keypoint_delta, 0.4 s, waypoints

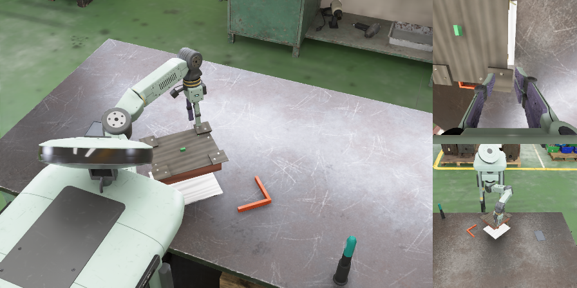R -92 1217 1424, 6 99 -15, -35 16 92, 39. Base. Camera 1448, -1 69 73, 100 1 0

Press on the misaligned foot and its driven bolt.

R501515500
